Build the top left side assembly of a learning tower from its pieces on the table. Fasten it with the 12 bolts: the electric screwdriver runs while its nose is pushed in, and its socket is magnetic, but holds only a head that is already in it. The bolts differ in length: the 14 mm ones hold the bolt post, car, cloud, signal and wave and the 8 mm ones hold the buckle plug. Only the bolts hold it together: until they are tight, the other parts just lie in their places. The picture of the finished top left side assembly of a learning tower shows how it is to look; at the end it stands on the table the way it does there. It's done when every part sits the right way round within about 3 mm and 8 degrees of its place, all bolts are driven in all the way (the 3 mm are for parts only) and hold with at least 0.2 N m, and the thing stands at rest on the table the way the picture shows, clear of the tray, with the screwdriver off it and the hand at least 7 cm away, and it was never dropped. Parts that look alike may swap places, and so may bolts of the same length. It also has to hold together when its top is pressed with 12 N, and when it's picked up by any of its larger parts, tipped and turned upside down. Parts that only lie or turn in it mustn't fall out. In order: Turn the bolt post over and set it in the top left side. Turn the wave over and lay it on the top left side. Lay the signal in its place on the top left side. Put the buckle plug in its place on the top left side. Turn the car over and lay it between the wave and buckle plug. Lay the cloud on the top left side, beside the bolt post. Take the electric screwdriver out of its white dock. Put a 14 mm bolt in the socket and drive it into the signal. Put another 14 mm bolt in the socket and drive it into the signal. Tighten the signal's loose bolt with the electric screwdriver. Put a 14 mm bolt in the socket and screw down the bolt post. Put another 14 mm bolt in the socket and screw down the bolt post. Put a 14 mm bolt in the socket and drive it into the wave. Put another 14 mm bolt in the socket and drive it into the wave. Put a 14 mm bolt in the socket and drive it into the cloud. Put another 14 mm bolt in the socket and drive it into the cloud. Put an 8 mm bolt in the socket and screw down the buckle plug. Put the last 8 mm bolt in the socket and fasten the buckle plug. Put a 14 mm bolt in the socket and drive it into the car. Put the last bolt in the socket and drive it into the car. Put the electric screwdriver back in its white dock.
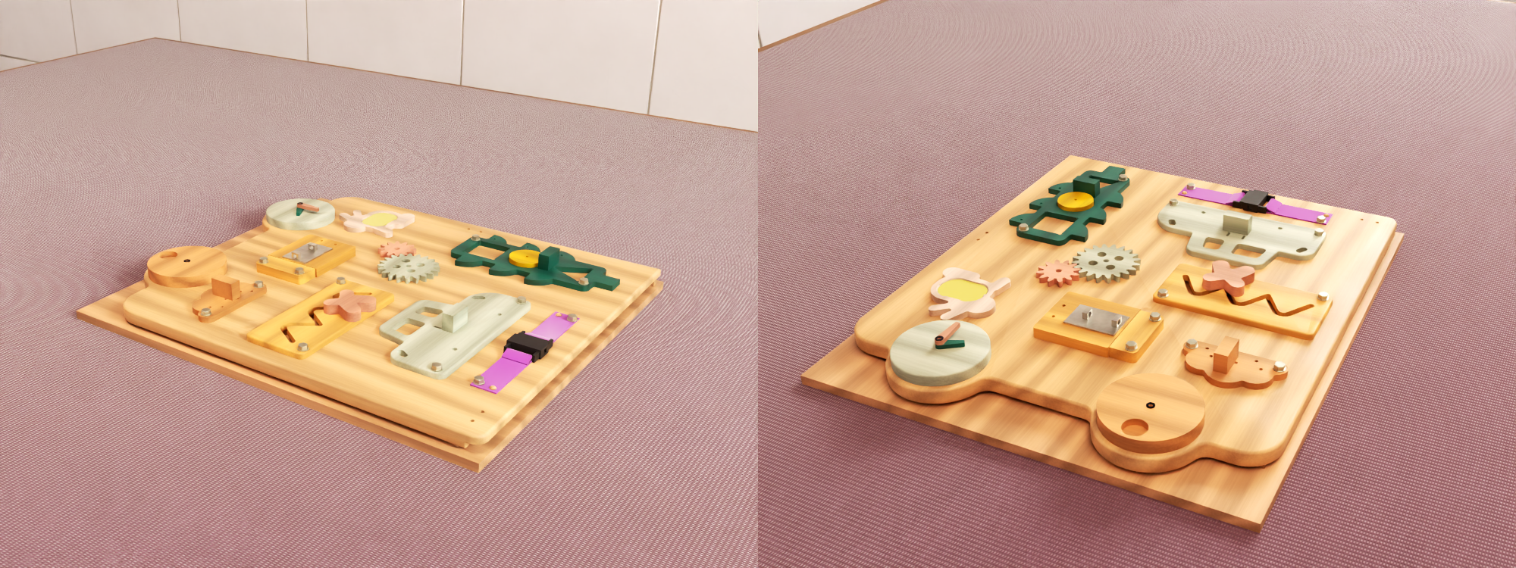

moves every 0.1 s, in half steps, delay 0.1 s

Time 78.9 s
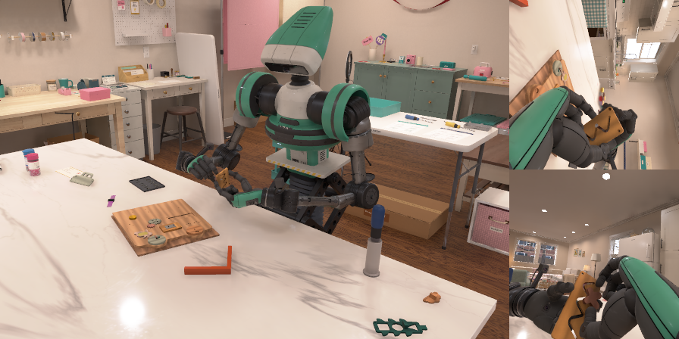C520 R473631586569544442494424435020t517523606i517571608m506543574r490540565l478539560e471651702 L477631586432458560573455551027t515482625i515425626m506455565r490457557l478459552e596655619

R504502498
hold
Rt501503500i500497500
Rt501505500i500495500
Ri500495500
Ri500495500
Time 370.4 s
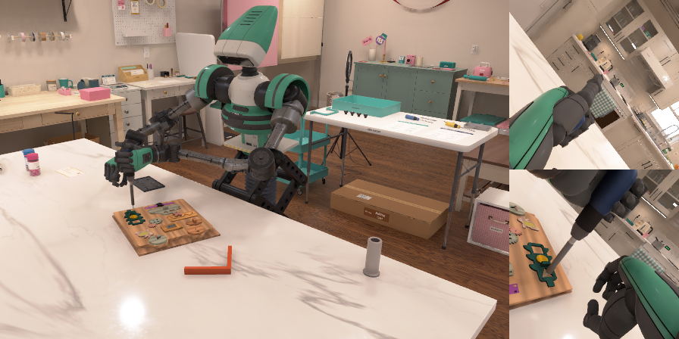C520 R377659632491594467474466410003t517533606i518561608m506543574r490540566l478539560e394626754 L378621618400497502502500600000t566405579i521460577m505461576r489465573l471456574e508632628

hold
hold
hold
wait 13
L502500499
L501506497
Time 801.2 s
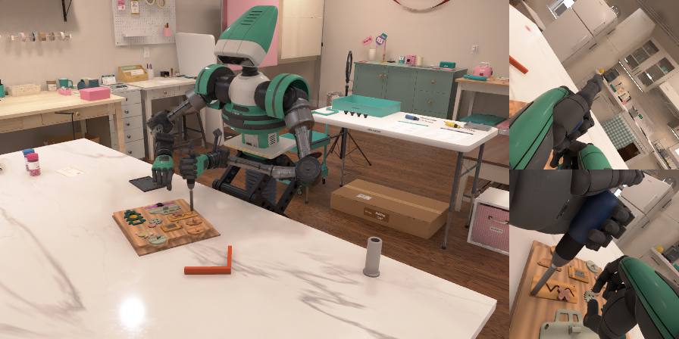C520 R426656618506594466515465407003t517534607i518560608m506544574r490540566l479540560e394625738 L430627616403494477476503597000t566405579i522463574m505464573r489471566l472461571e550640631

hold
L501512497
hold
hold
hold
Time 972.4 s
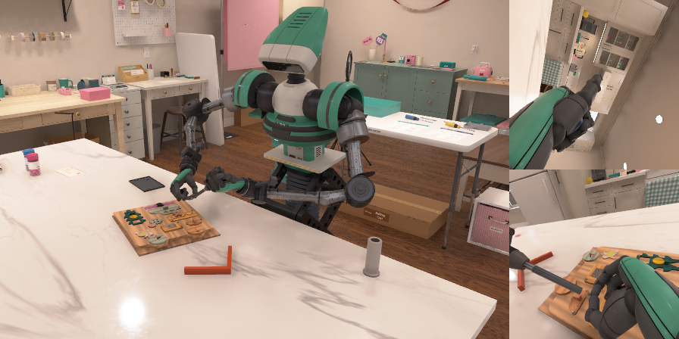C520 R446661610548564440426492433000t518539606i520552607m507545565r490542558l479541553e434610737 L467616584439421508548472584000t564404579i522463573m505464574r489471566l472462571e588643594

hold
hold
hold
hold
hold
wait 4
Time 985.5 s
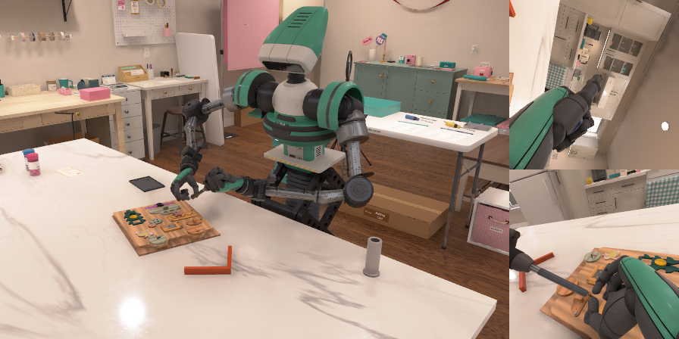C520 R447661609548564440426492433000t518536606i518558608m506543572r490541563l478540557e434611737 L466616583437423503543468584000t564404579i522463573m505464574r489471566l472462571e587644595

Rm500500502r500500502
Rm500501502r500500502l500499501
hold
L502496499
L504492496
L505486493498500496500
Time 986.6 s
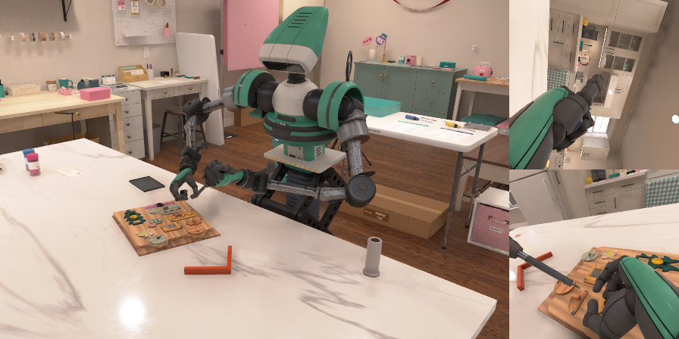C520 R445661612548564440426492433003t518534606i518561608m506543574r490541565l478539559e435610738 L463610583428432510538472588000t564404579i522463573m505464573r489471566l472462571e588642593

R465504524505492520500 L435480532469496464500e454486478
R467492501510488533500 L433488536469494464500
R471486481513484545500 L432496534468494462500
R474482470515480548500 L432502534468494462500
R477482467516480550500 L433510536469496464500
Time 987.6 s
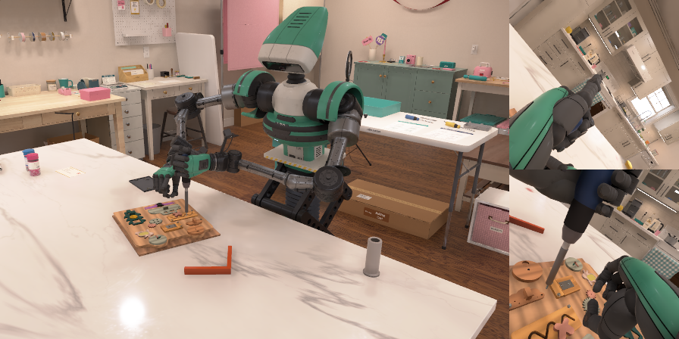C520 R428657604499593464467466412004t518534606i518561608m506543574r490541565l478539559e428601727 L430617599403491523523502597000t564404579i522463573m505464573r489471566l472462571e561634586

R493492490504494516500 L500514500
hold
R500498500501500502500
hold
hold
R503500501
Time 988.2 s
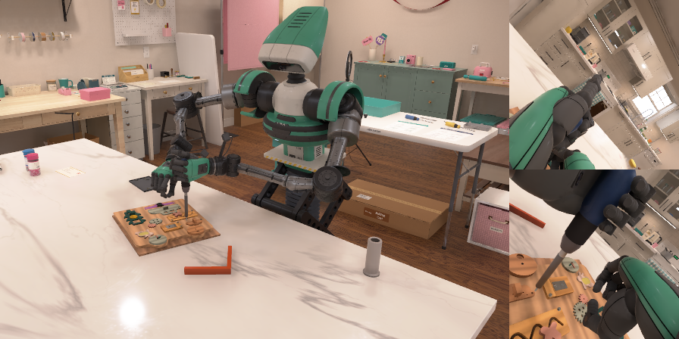C520 R426656603491594467474465410004t518534606i518561608m506543574r490541565l478539559e427599723 L430620599403492523523503597000t564404579i522463573m505464573r489471566l472462571e561634587

hold
L501498502499500498500
hold
hold
hold
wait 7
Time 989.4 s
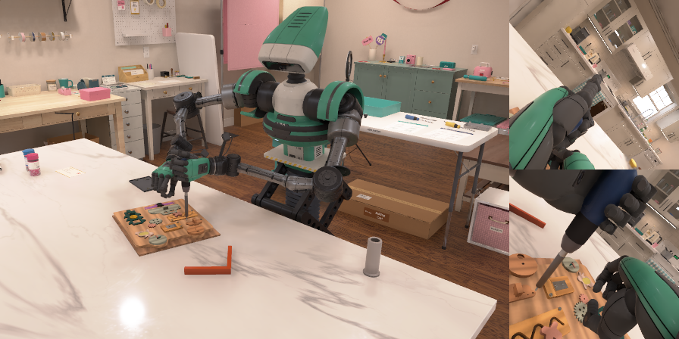C520 R426656603491594467474465410004t518534606i518561608m506543574r490541565l478539559e427600723 L430620599403492523523503597000t564404579i522463573m505464573r489471566l472462571e561634587

hold
hold
hold
hold
hold
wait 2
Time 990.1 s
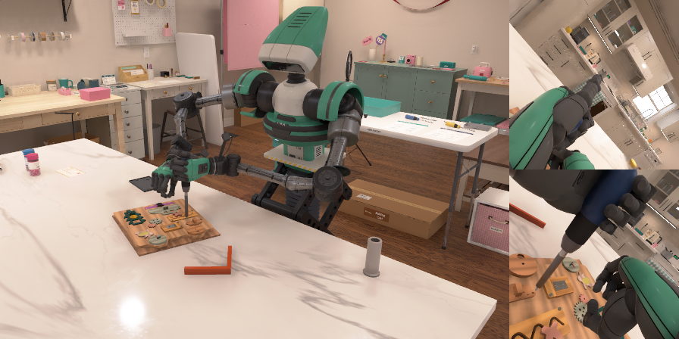C520 R426656603491594467474465410004t518534606i518561608m506543574r490541565l478539559e427600723 L430620599403492523523503597000t564404579i522463573m505464573r489471566l472462571e561634587

hold
hold
hold
L502502499
L502508499
L502508499
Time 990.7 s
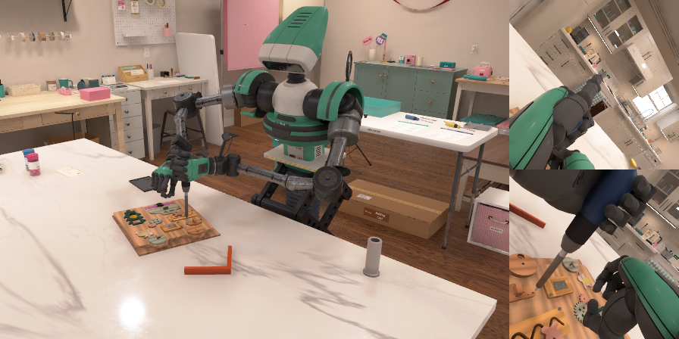C520 R426656603491594467474465410004t518534606i518561608m506543574r490541565l478539559e427600723 L430620599403492523523503597000t564404579i522463573m505464573r489471566l472462571e561634587

L502506499
hold
hold
L501498502
hold
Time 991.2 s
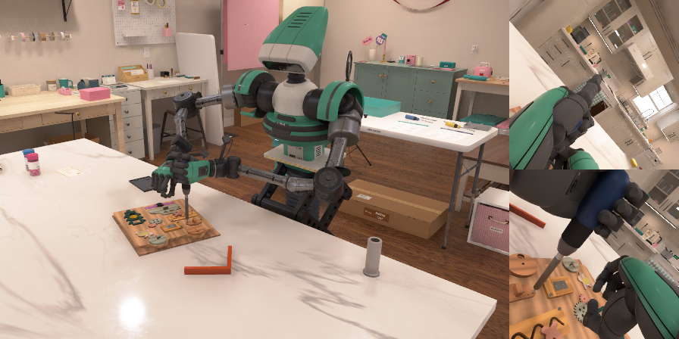C520 R426656603491594467474465410004t518534606i518561608m506543574r490541565l478539559e427600723 L430622599403492523523503597000t564404579i522463573m505464573r489471566l472462571e561635588

hold
hold
hold
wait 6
L500500500
hold
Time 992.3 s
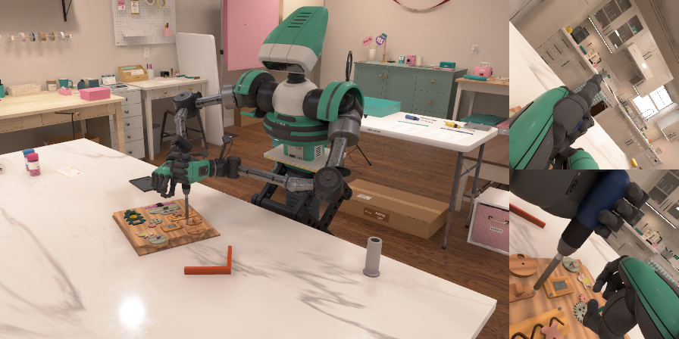C520 R426656603491594467474465410004t518534606i518561608m506543574r490541565l478539559e427600723 L430622599403492523523503597000t564404579i522463573m505464573r489471566l472462571e561635588

L500500500
L500502500
hold
L500502500
hold
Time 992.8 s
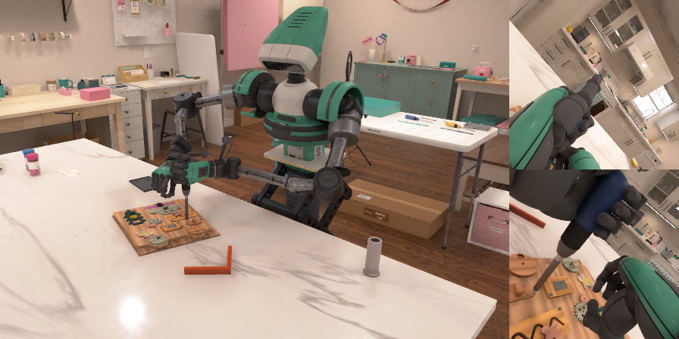C520 R426656603491594467474465410004t518534606i518561608m506543574r490541565l478539559e427600723 L430622599403492523523503597000t564404579i522463573m505464573r489471566l472462571e561635588

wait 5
L501500502
L501504502
L501508502
L500508500
L500506500
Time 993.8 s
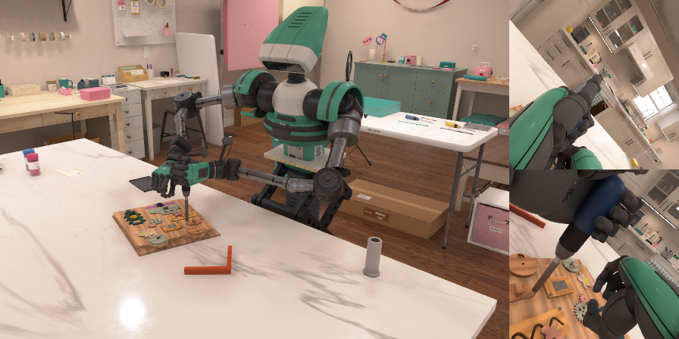C520 R426656603491594467474465410004t518534606i518561608m506543574r490541565l478539559e427600723 L430624599403492523523503597000t564404579i522463573m505464573r489471566l472462571e561635588

L501506502
Li500499494
Lm500499494
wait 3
L500506500
L500510500
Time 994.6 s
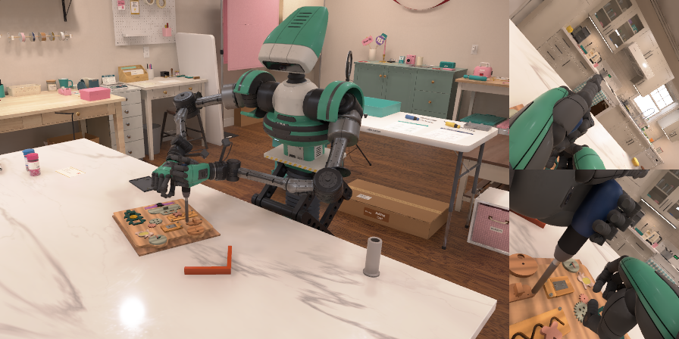C520 R426656603491594467474465410004t518534606i518561608m506543574r490541565l478539559e427600723 L430625599403493523523503597000t564404579i522463573m505464573r489471566l472462571e561636589

L500510500
L500510500
L500510500
L500512500
hold
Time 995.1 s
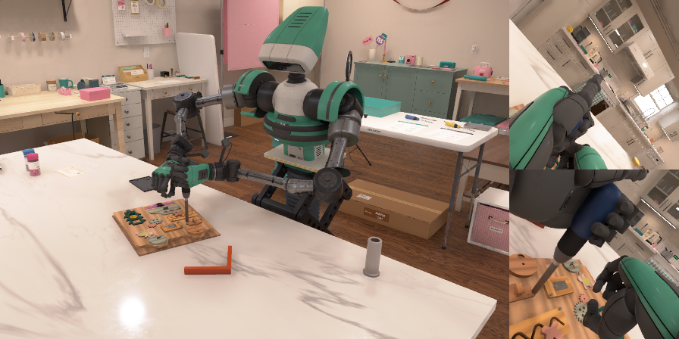C520 R426656603491594467474465410004t518534606i518561608m506543574r490541565l478539559e427600723 L429625599403493523523503597000t565404579i522463573m505464573r489471566l472462571e561636589

L500510500
L499510498
hold
hold
hold
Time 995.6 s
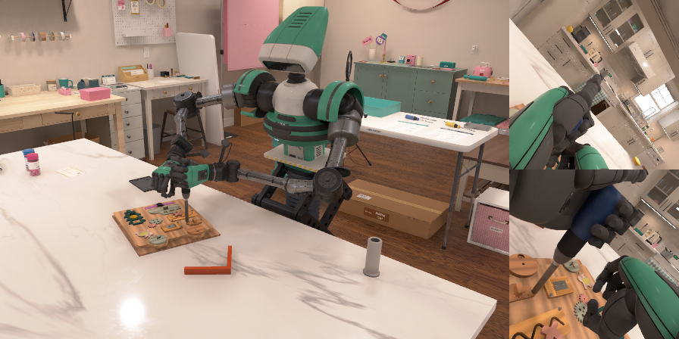C520 R427656603491594467474465410004t518534606i518561608m506543574r490541565l478539559e427600723 L429626599403493523523503597000t565404579i522463573m505464573r489471566l472462571e561636589

Le509536536
L500510500
L502512499
hold
hold
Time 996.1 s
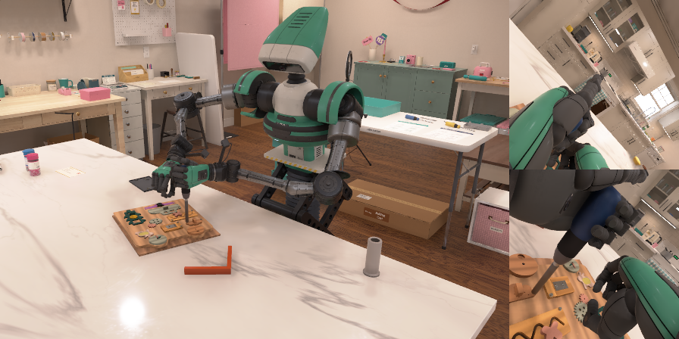C520 R427656603491594467474465410004t518534606i518561608m506543574r490541565l478539559e427600723 L429626599403493523523503597000t565404579i522463573m505464573r489471566l472462571e562640593

hold
L499512498
hold
L502512499
hold
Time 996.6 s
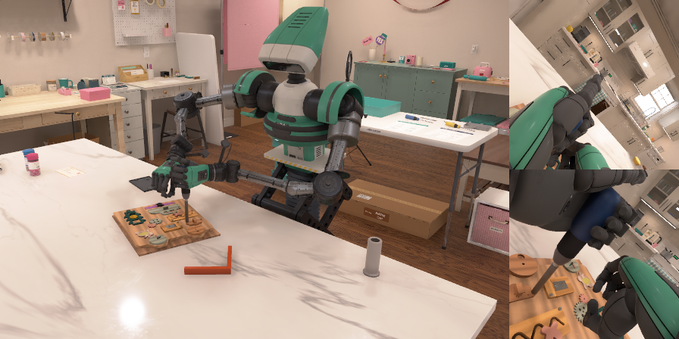C520 R427656603491594467474465410004t518534606i518561608m506543574r490541565l478539559e427600723 L429626599403494523523503597000t565404579i522463573m505464573r489471566l472462571e562640593

hold
hold
L499512498
hold
hold
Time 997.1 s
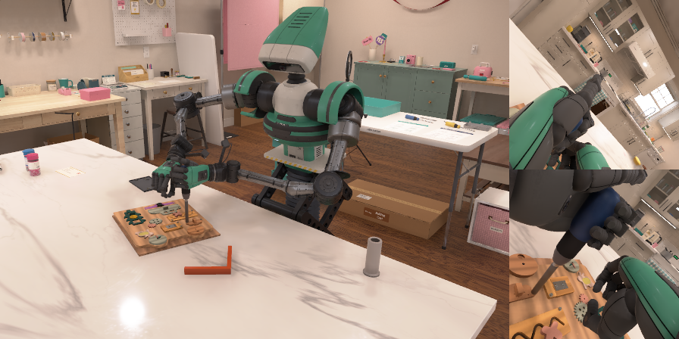C520 R427656603491594467474465410004t518534606i518561608m506543574r490541565l478539559e427600723 L429626599403493523523503597000t565404579i522463573m505464573r489471566l472462571e562640593

hold
L501512497
hold
hold
hold
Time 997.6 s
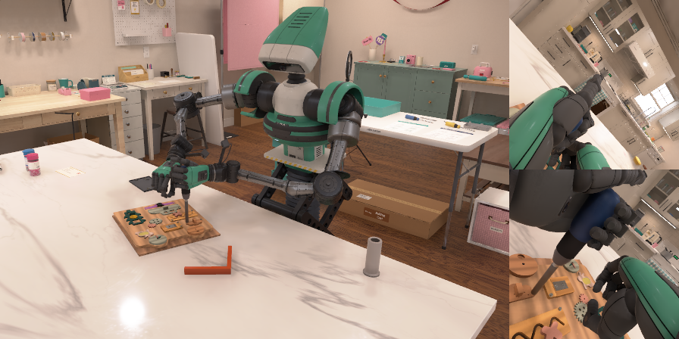C520 R427656603491594467474465410004t518534606i518561608m506543574r490541565l478539559e427600723 L429626599403494523523503597000t565404579i522463573m505464573r489471566l472462571e562640593

hold
L502512499
hold
hold
L499512498
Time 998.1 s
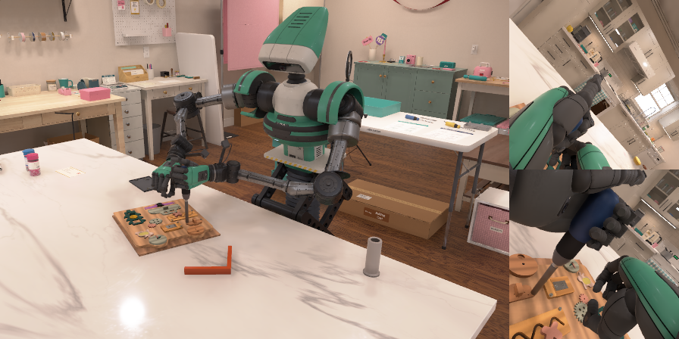C520 R427656603491594467474465410004t518534606i518561608m506543574r490541565l478539559e427600723 L429627599403493523523503597000t565404579i522463573m505464573r489471566l472462571e562640593

hold
hold
L501512497
hold
hold
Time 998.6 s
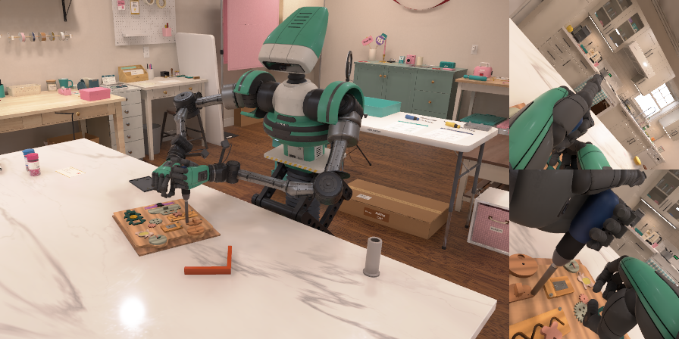C520 R427656603491594467474465410004t518534606i518561608m506543574r490541565l478539559e427600723 L429627599403494523523503597000t565404579i522463573m505464573r489471566l472462571e562640593

hold
L502512499
hold
hold
L499512498
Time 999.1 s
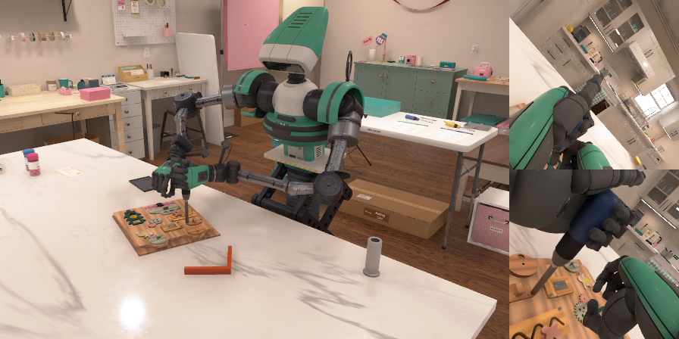C520 R427656603491594467474465410004t518534606i518561608m506543574r490541565l478539559e427600723 L429627599403493523523503597000t565404579i522463573m505464573r489471566l472462571e562640593

hold
hold
L501512497
Lm500499493
hold
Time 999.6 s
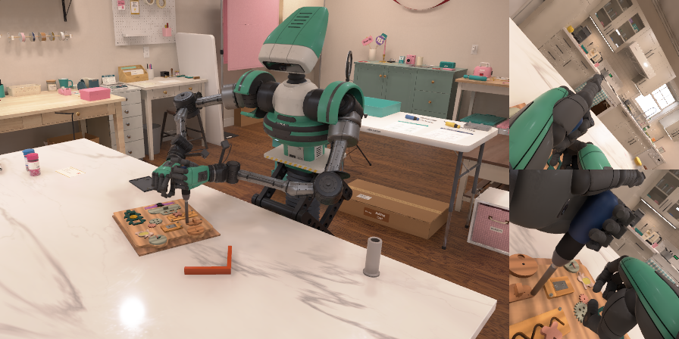C520 R427656603491594467474465410004t518534606i518561608m506543574r490541565l478539559e427600723 L429627599403494523523503597000t565405579i522463573m505464573r489471566l472462571e562640593

hold
hold
hold
hold
hold
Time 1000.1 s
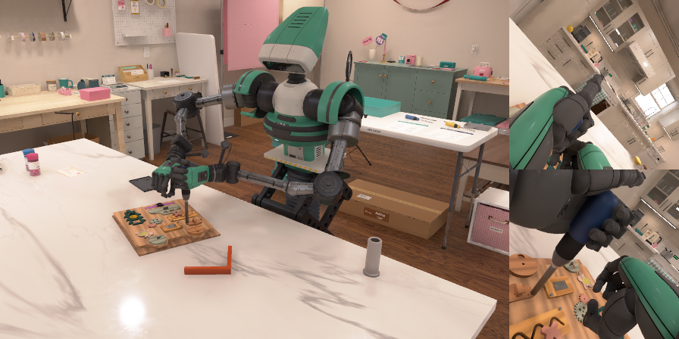C520 R427656603491594467474465410004t518534606i518561608m506543574r490541565l478539559e427600723 L429627599403494523523503597000t565405579i522463573m505464573r489471566l472462571e562640593

hold
hold
hold
hold
hold
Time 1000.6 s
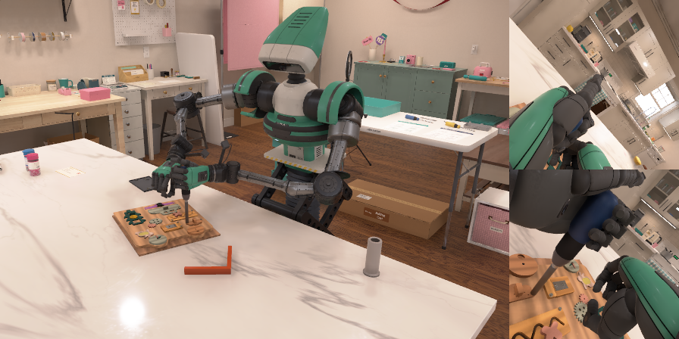C520 R427656603491594467474465410004t518534606i518561608m506543574r490541565l478539559e427600723 L429627599403494523523503597000t565405579i522463573m505464573r489471566l472462571e562640593

L501510497501498502500
L501508497501496502500
L503502496502494504500
L502494495501492502500
L503490496501494502500
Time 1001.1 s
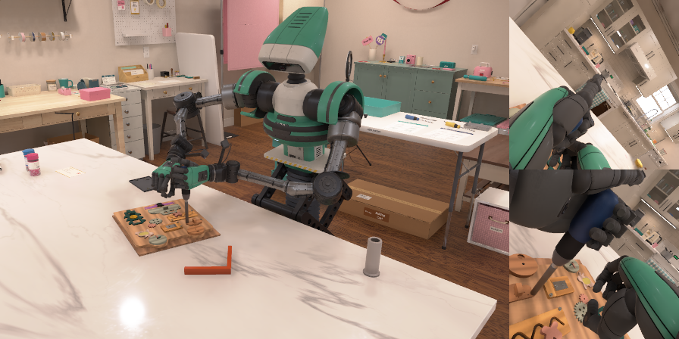C520 R426656603491594467474465410004t518534606i518561608m506543574r490541565l478539559e427600723 L429626599402493521521503598000t565405579i522463573m505464573r489471566l472462571e561641594

L503488496501496502500
L502484499
Lr500498495
hold
hold
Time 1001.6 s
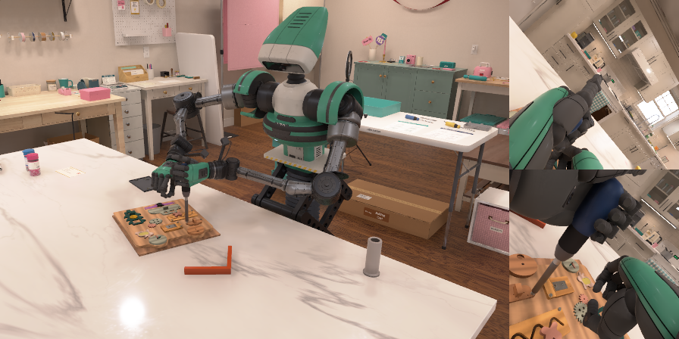C520 R426656603491594467474465410004t518534606i518561608m506543574r490541565l478539559e427600723 L430624598402492518518503598000t565404579i522463573m505464573r489471566l472462571e561641594

hold
L500496500
L501486502
L501476502
L500472500
L500474500
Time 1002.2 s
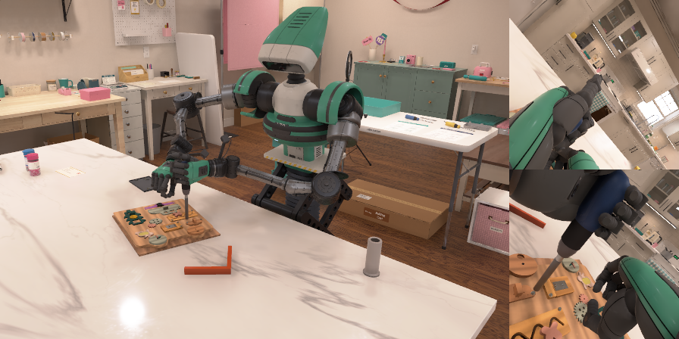C520 R426656603491594467474465410004t518534606i518561608m506543574r490541565l478539559e427600723 L429621598402492518518503598000t565404579i522463573m505464573r489471565l472462571e560640594

L500482500
hold
hold
hold
hold
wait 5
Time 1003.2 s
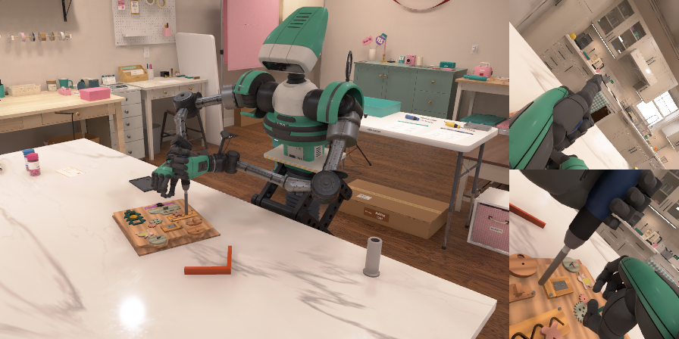C520 R426656603491594467474465410004t518534606i518561608m506543574r490541565l478539559e427600723 L429618598402492518518503598000t565404579i522463573m505464573r489471565l472462571e560639593

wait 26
L503498501
L506498495503500501500e505496493
L513500482507498505500e513496491
L526498467512496510500e524498490
L539498456517496516500e537500488
L546496448524498522500e545502487
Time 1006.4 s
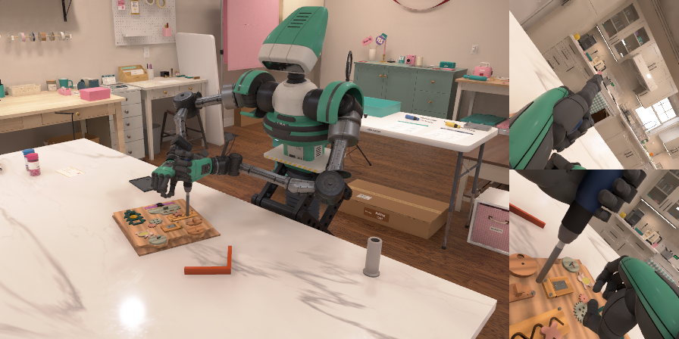C520 R426656603491594467474465410004t518534606i518561608m506543574r490541565l478539559e427600723 L434618593402485515516497599000t565404579i522463573m505464573r489471565l472462571e563639592

L552496443529498526500e548502489
L560496441532498529500e554502491
R500498500 L564494444534500532500e555502493
L566494445537502535500e554502496
L567492447538504537500e555498497
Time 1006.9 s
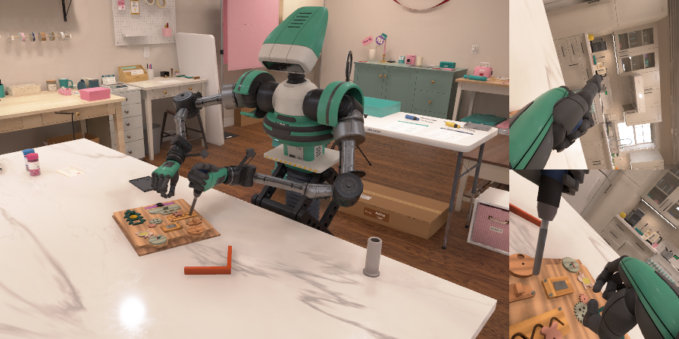C520 R426657603491594467474465410004t518534606i518561608m506543574r490541565l478539559e427600723 L450616577410456506519474595000t565404579i522463573m505464573r489471565l472462571e577639589

L567492451540506536500e553494498
L564492457538508532500e553492498
L560490464535508530500e550490497
L556490470531508527500
L547492477526508521500e540486496
